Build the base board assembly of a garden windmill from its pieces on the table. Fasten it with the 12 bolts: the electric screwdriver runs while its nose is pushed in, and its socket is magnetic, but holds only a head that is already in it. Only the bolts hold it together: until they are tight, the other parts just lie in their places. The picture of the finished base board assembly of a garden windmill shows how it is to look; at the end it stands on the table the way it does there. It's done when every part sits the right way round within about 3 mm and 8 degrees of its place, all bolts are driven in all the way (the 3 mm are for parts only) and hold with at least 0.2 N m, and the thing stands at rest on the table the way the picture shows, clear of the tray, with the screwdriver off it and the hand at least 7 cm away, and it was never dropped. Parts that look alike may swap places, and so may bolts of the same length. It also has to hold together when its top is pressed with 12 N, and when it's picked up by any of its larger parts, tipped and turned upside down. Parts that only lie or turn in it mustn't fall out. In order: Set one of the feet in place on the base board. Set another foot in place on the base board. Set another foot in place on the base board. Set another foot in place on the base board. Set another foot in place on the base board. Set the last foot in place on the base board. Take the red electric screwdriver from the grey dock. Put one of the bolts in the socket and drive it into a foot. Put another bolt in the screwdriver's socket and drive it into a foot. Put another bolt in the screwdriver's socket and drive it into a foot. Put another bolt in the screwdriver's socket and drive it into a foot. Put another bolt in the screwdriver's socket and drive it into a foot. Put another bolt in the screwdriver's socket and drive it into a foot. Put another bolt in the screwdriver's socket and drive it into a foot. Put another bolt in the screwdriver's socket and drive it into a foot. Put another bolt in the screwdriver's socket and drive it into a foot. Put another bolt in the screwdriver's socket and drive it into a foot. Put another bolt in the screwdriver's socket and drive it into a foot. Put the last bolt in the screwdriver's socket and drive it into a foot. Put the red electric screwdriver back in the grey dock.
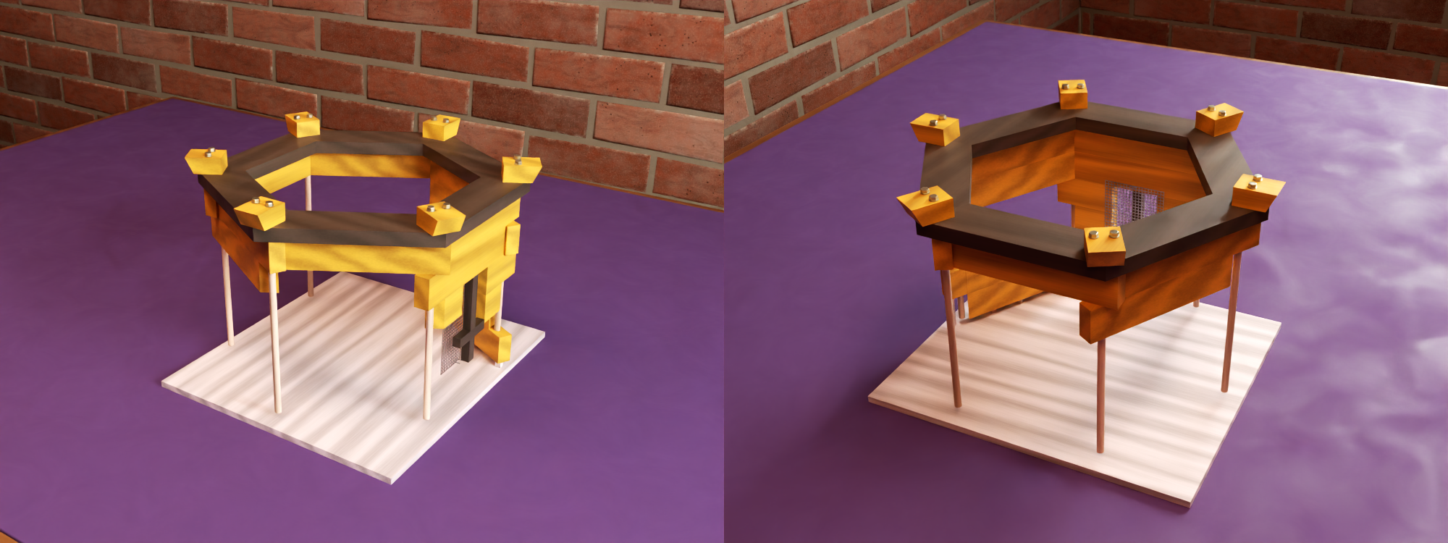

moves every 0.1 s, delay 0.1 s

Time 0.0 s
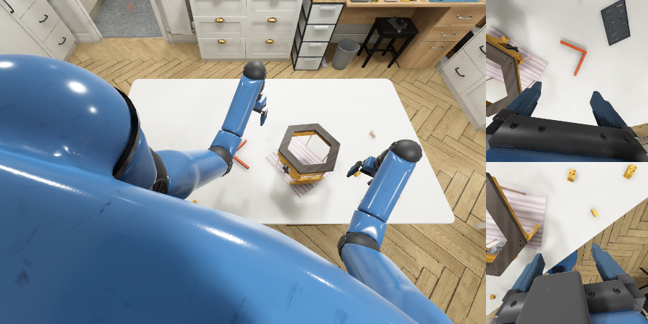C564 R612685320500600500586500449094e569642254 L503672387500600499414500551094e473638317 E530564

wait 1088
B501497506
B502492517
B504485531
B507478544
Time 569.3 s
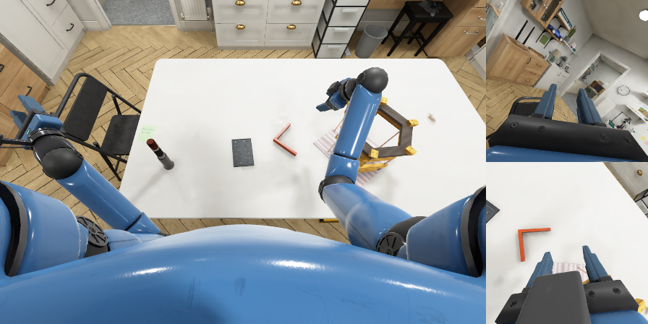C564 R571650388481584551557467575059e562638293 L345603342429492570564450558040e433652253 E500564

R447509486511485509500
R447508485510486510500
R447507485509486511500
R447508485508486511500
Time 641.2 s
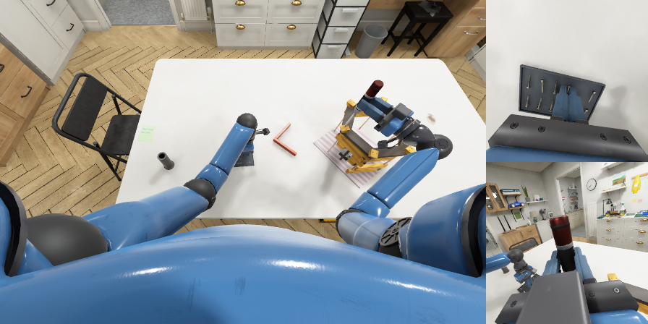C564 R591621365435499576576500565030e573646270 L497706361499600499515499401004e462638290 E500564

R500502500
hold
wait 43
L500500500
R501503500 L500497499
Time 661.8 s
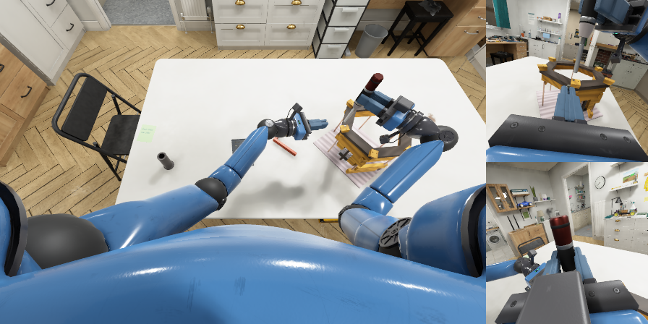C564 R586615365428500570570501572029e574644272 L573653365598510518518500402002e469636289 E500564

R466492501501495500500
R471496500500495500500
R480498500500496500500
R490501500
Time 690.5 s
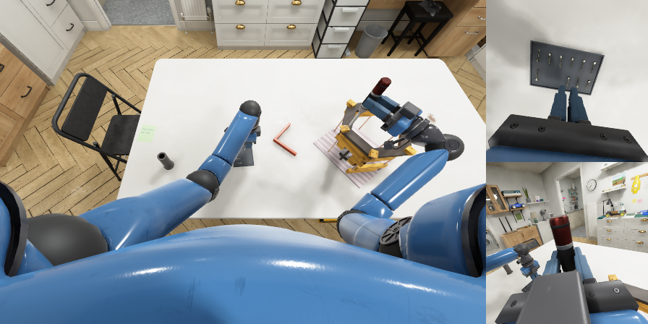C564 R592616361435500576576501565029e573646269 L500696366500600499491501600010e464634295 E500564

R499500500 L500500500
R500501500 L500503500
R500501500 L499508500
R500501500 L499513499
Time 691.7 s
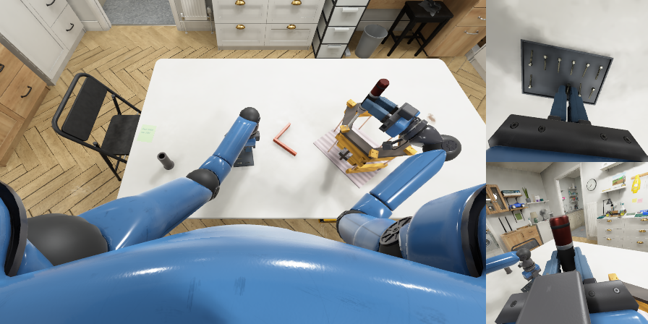C564 R592618362435500576576501565029e573646269 L500705366500600499491501600010e464634296 E500564

L500503500
hold
L500501500
L501501500
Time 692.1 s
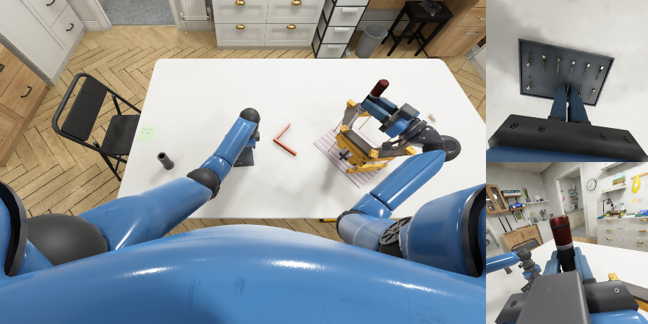C564 R592618362435500576576501565029e573646268 L500706366500600499491501600010e464634296 E500564

L501501500
hold
hold
hold
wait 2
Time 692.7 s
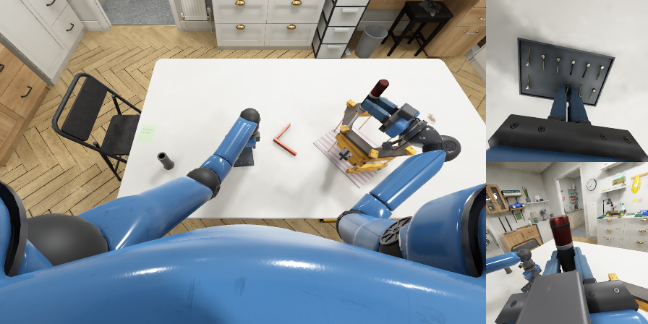C564 R592618362435500576576501565029e573646269 L500706366500600499491501600009e465633296 E500564

hold
hold
hold
hold
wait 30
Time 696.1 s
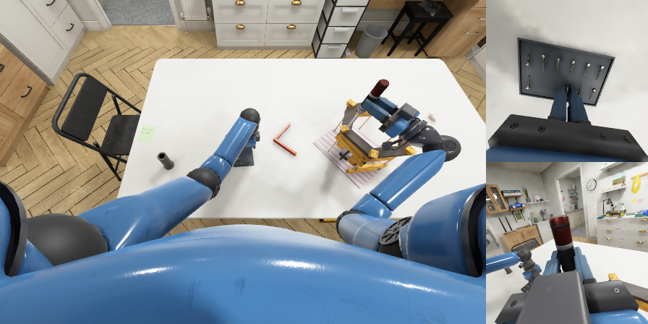C564 R592618362435499576576501565029e573646269 L500706366500600499491501600010e465633296 E500564

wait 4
R500500500 L500501500500500500503
R500502500 L500501500500500500503
R500503500 L500501500500500500503
R500504500 L500501500500500500503
R500504500 L500501500500500500503
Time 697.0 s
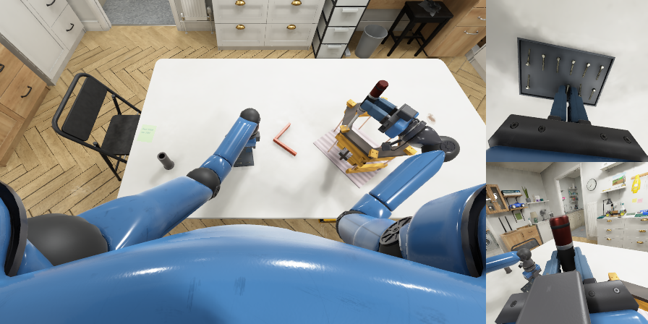C564 R592619362435499576576501565029e573646269 L500706367500600499491501600009e465633296 E500564

R500503500 L500501499500500500503
R500503500 L499501499500500500503
R500503500 L498501500500500500495
R500503500
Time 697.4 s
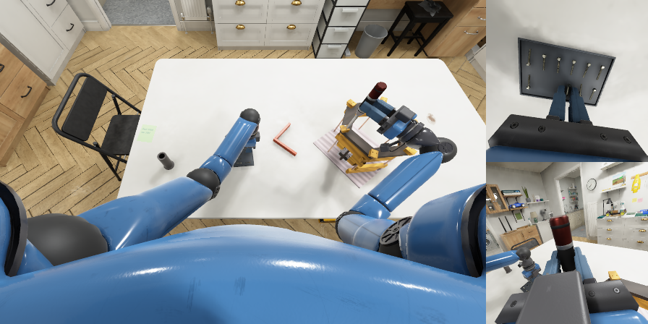C564 R592620362435499576576501565029e572646268 L500706366500600500491500600012e464634296 E500564

R500503500 L497501500
R500504500500500499500 L497500500
R501505501
R501505501
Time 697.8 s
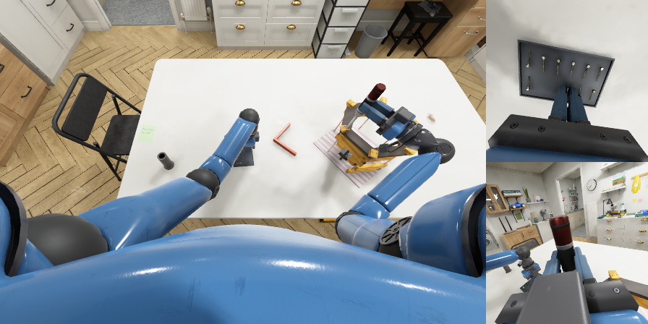C564 R592622362435499576576500565029e572646268 L499706367500600500491500600007e464634296 E500564

hold
R501504501
hold
hold
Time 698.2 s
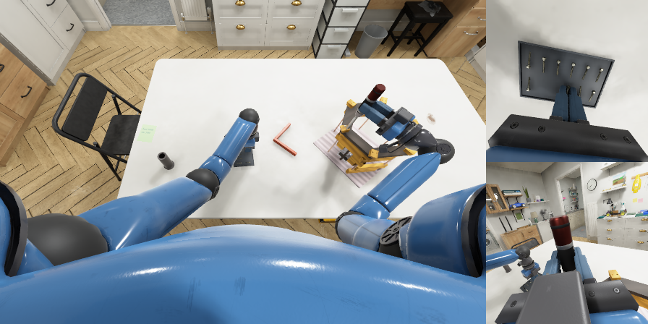C564 R592622362435499576576501565029e572646268 L499706366500600500491500600006e464634296 E500564

hold
hold
hold
hold
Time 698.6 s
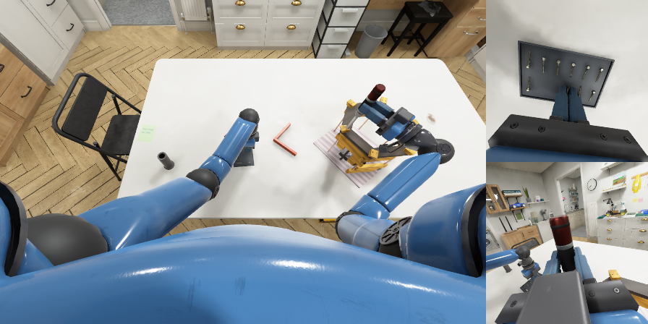C564 R592622362435499576576501565029e572646268 L499706366500600500491500600006e464634296 E500564

hold
hold
hold
hold
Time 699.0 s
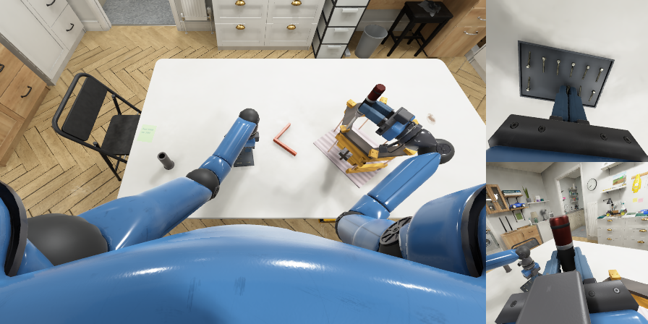C564 R592622362435499576576501565029e572646268 L499706367500600500491500600006e464634296 E500564

hold
hold
hold
hold
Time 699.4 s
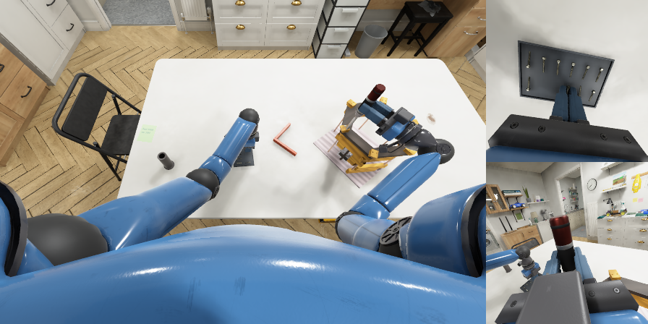C564 R592622362435499576576501565029e572646268 L499706366500600500491500600006e464634296 E500564

hold
hold
hold
hold
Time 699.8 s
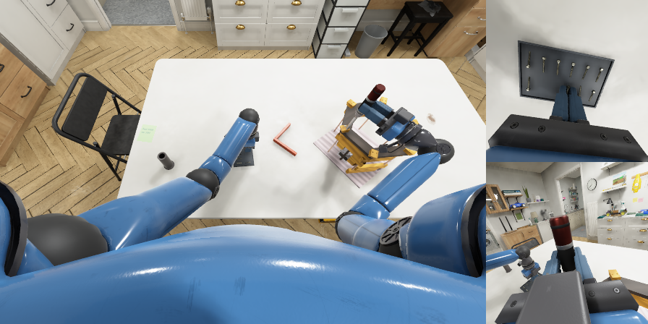C564 R592622362435499576576501565029e572646268 L499706366500600500491500600006e464634296 E500564

hold
hold
hold
hold
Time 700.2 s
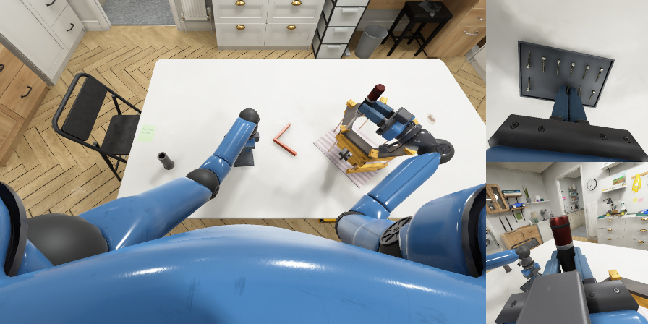C564 R592622362435499576576501565029e572646268 L499706366500600500491500600006e464634296 E500564

hold
hold
hold
hold
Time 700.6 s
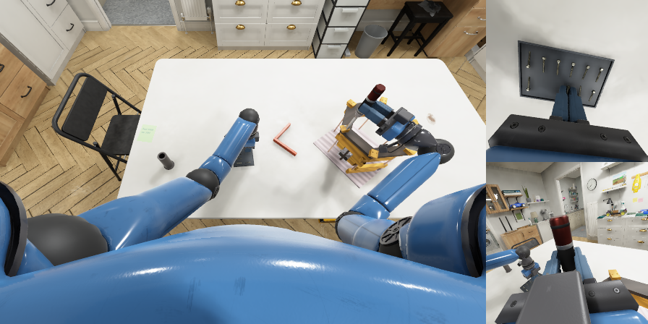C564 R592622362435499576576501565029e572646268 L499706366500600500491500600006e464634296 E500564

hold
hold
hold
hold
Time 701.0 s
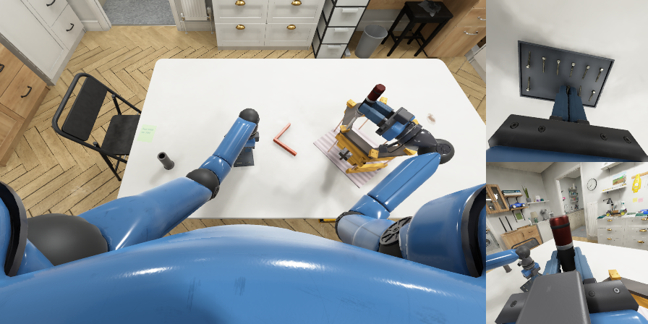C564 R592622362435499576576501565029e572646268 L499706366500600500491500600006e464634296 E500564

hold
hold
hold
hold
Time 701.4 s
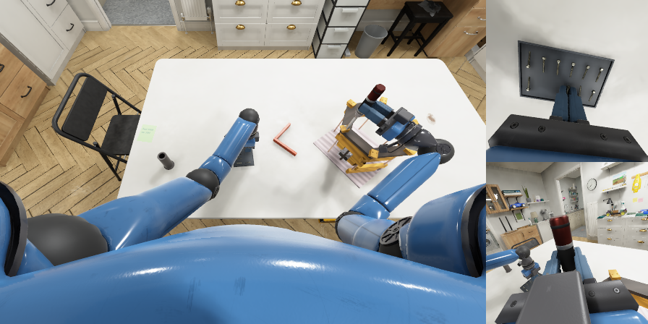C564 R592622362435499576576501565029e572646268 L499706366500600500491500600006e464634296 E500564

hold
hold
hold
hold
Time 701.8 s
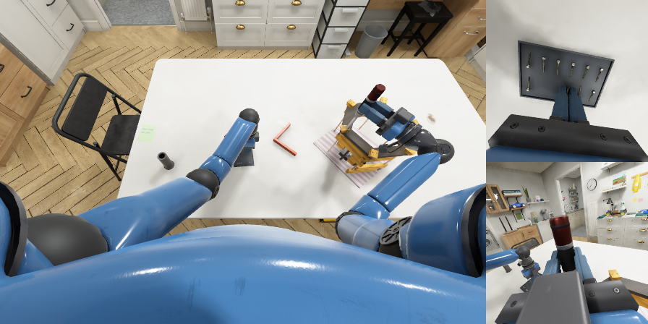C564 R592622362435499576576501565029e572646268 L499706366500600500491500600006e464634296 E500564

hold
hold
hold
hold
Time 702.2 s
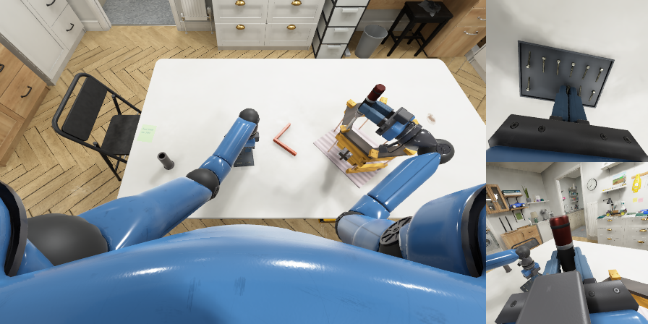C564 R592622362435499576576501565029e572646268 L499706366500600500491500600006e464634296 E500564

hold
hold
hold
hold
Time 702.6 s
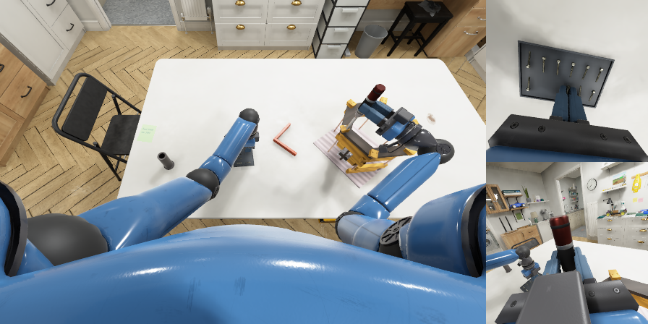C564 R592622362435499576576501565029e572646268 L499706366500600500491500600006e464634296 E500564

hold
hold
hold
hold
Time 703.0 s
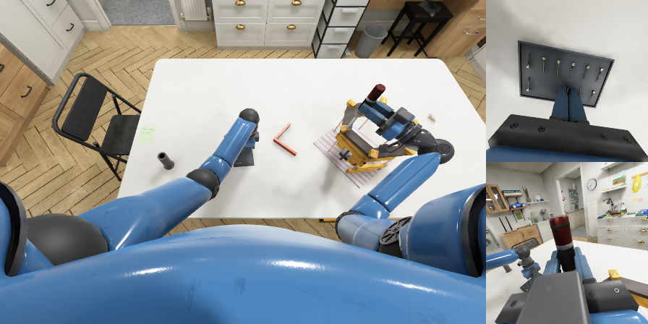C564 R592622362435499576576501565029e572646268 L499706366500600500491500600006e464634296 E500564

R500504501
hold
hold
R501504501
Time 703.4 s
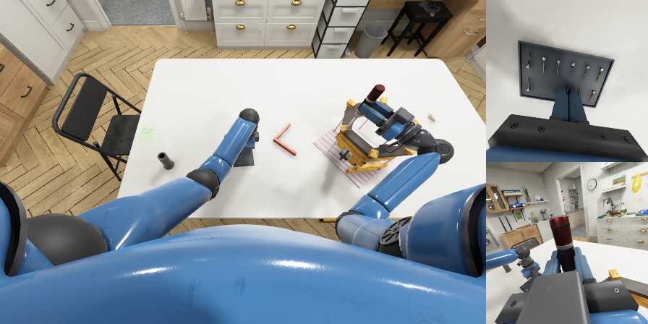C564 R592622362435499576576501565029e572646268 L499706367500600500491500600006e464634296 E500564

L501497500
R501504500 L501493500500499500500
R501504500 L502489500500498499500
L504485500499496497500
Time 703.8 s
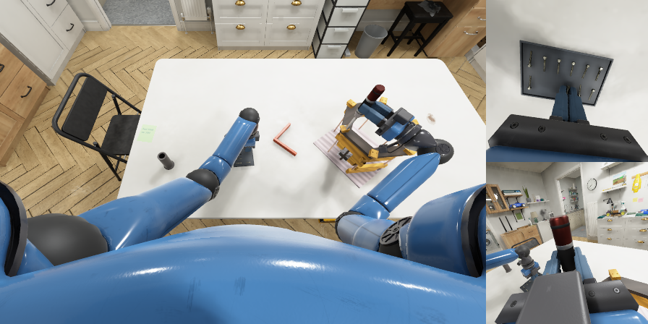C564 R592623362435499576576501566029e572646268 L500705366500600500491500600006e464634296 E500564

L510483500498491494500
L517483500498486491500
R501504501 L524483499496480487500
L528484499494476484500
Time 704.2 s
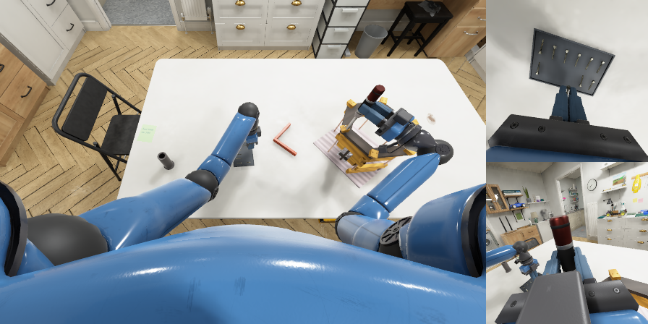C564 R592623362435499576576501565029e572646268 L503699366507600498481503598006e464635295 E500564

L528485500493474483500
R501504501 L528485500491474483500
L528485500489474483500
R501504501 L527485499488474483500
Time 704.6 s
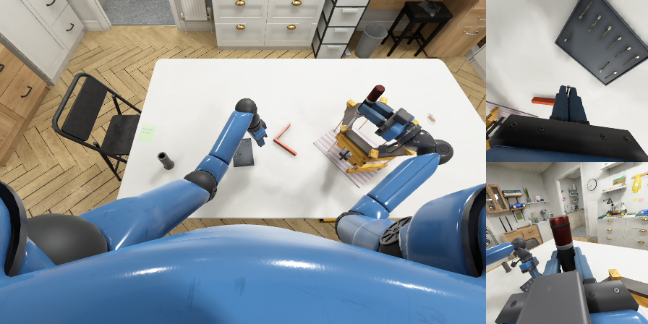C564 R592623362435499576576501566029e572646268 L516691366534594496446523581006e462635295 E500564

L527486499486475484500
L527486500484476484500
R500504501 L527485499483476485500
L526485499482477485500
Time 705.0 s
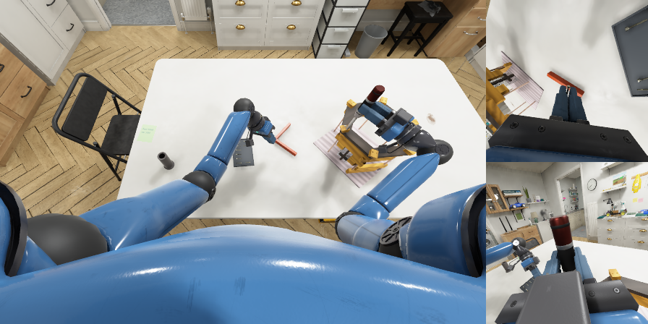C564 R592623362434499576576501566029e572646268 L528684365557582496429552548006e462635295 E500564

R501504500 L526486499480478485500
L525487499479479486500
L525487499479480486500
R501504501 L524487499478480486500
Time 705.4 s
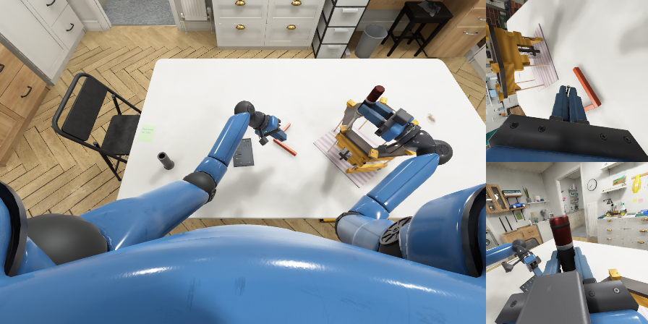C564 R592623362435499576576501565029e572646268 L539678365575566497434575505006e462636294 E500564

L524486500476481487500
R500504501 L524485500476483487500
L523485501475483487500
R501505501 L522486501474484487500
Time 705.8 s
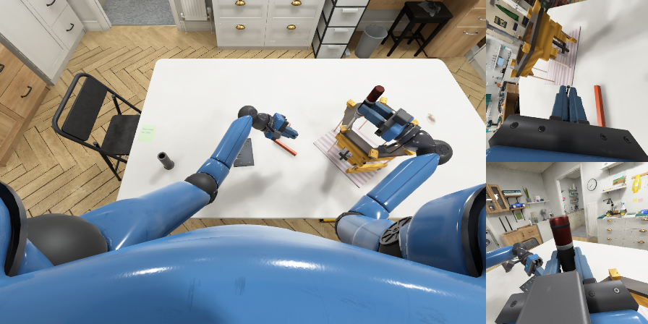C564 R592623362435499576576501565029e572646268 L550671365587549500455580460006e463636294 E500564

L521487501474485487500
L521487501474485487500
L522487501473486487500
L521487501473487487500
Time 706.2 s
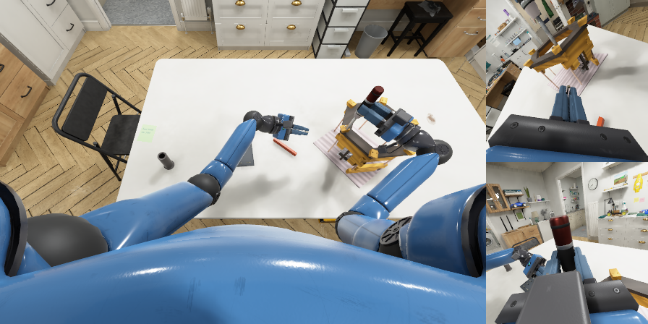C564 R592624362434499575575500566029e572646268 L558666365594534504479565427006e465636293 E500564

R501504501500501499500 L520487501473488487500
L519488501473489488500
L518487501475491489500
L515487500479493490500
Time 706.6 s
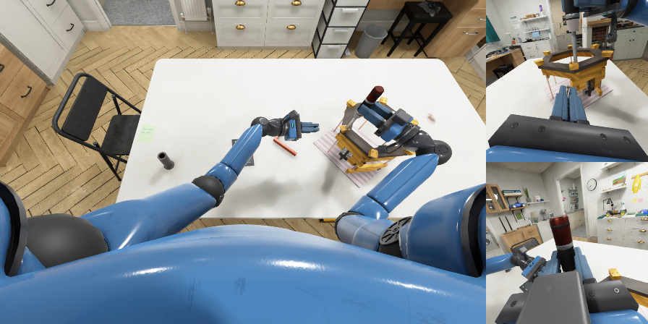C564 R592624362435499576576501565029e572646268 L567660365598519512506531405006e468635292 E500564

R501505501 L510488500486495493500
L506490501492496496500
L503492501496498498500
L502495500
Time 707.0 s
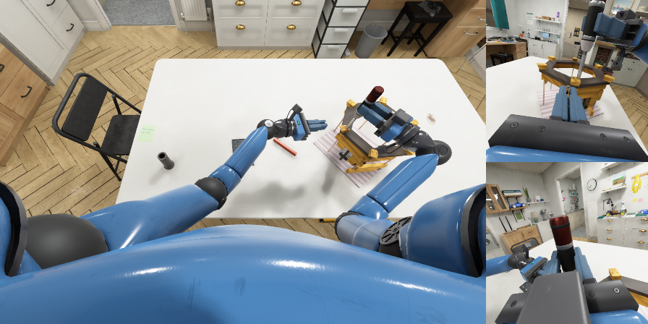C564 R592624362435499576576500565029e572646268 L573654365598510518518501402006e470636290 E500564

hold
hold
hold
hold
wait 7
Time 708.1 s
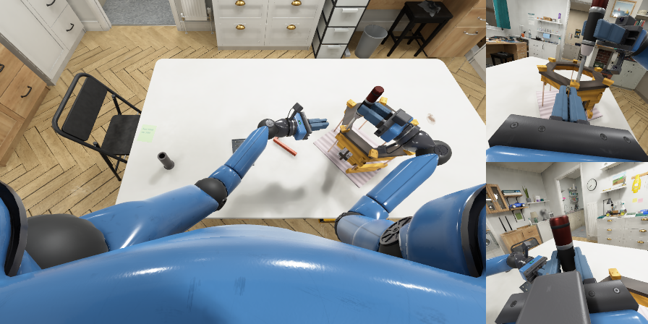C564 R592624362435499576576500565029e572646268 L573653365598510518518500402006e470636290 E500564

hold
hold
hold
hold
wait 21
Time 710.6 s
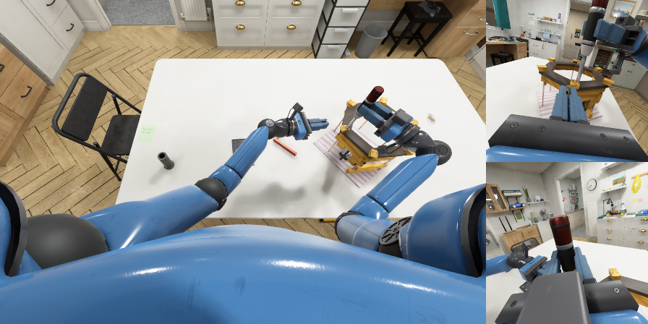C564 R592624362435499576576500565029e572646268 L573653365598510518518500402006e470636290 E500564

hold
hold
hold
hold
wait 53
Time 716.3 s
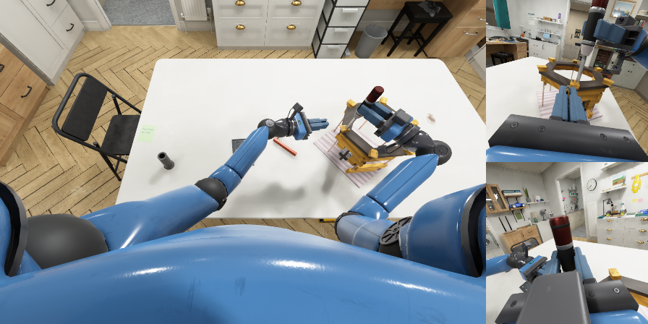C564 R592624362435499576576500565029e572646268 L573653365598510518518500402006e470636290 E500564

hold
hold
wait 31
L500501501
L498502501502501501500
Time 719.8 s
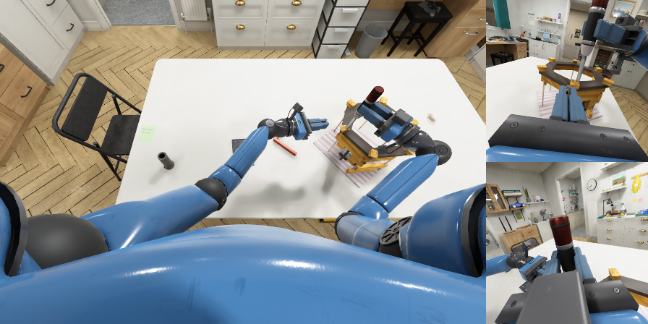C564 R592624362435499576576500565029e572646268 L573653365598510518518500402006e470636290 E500564

L496504501506502503500
L492507501513504506500
L488510500519506509500
L484512500523508512500
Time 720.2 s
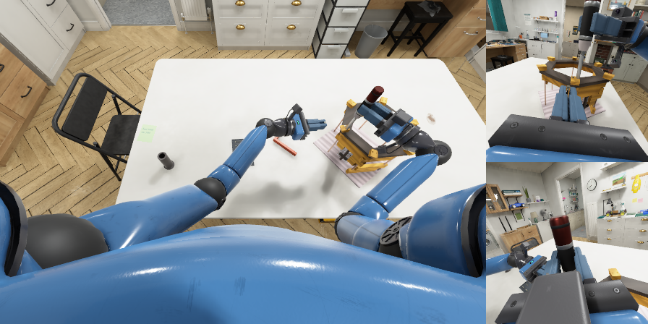C564 R592624362435499576576500565029e572646268 L571654365598512516515511402006e469636290 E500564

L481514500526510513500
L480514501528512514500
L480515500528513514500
L479515501527513514500
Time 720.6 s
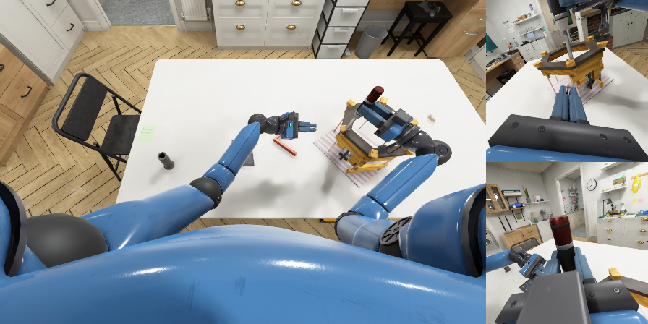C564 R592624362435499576576500565029e572646268 L564659365597524510498544410006e466637291 E500564

L479515500527514514500
L479515501526515514500
L480516501525516514500
L480516501525517514500
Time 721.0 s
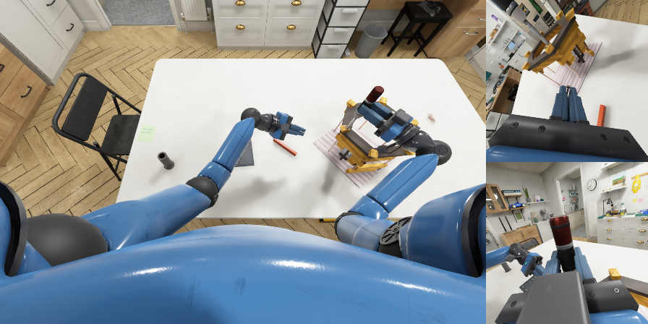C564 R592624362435499576576500565029e572646268 L553666364590543504466576444006e463637292 E500564

L479516501525518514500
L478515501523519514500
L477516502522520515500
L477516502522521515500
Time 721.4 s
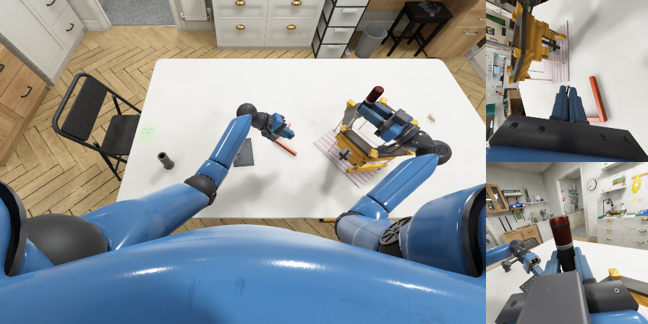C564 R592624362435499576576500565029e572646268 L545672365581558500443580482006e462637293 E500564

L476517502521522515500
L476517502519523515500
L476516501518523515500
L474517501517524516500
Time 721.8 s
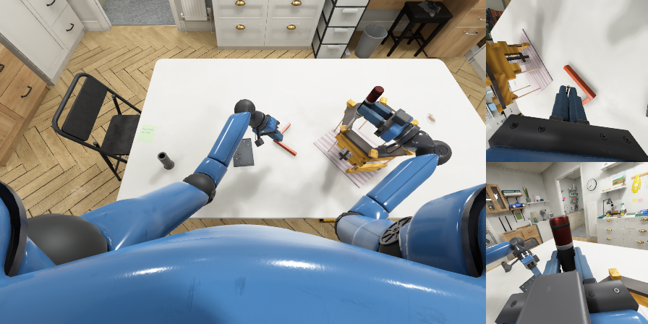C564 R592624362435499576576500565029e572646268 L533680365564577498428561533006e462636294 E500564

L473517502515525516500
L473516503514526516500
L473516502512526517500
L473516501510527518500
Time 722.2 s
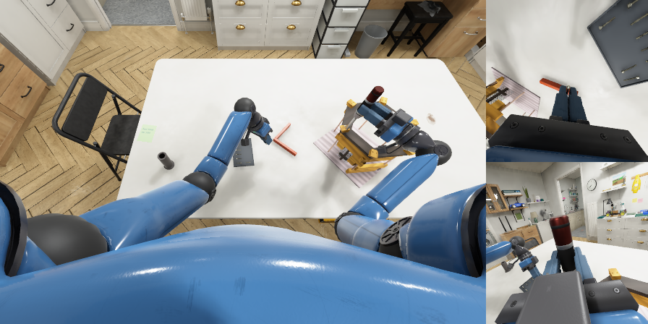C564 R592624362435499576576500565029e572646268 L521687366543590498437532571006e462636295 E500564

L472516501509527518500
L472517502507526517500
L474516503505525516500
L478516502503521514500
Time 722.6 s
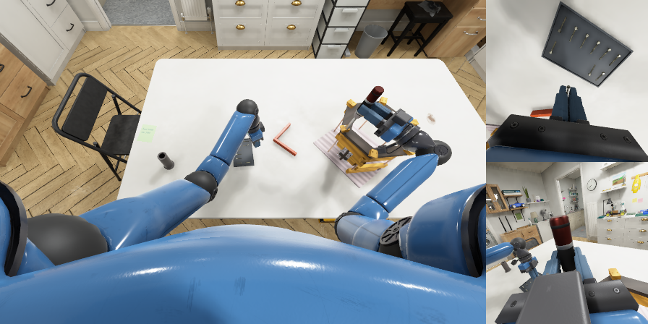C564 R592624362435499576576500565029e572646268 L508695366517598498466508594006e463635295 E500564

L484517501502516511500
L491516500501510507500
L496514500
L499511501500501501500
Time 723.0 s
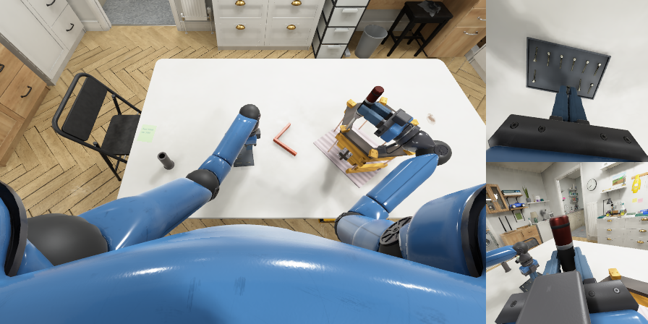C564 R592624362435499576576500565029e572646268 L501701366501600499490501600006e464634296 E500564

L500509501
L501506501
L501504501
L501502501
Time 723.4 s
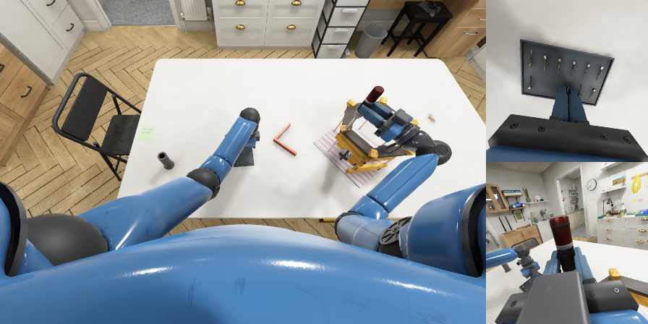C564 R592624362435499576576500565029e572646268 L500706366500600499491501600006e465634297 E500564

L501502501500500500503
hold
hold
hold
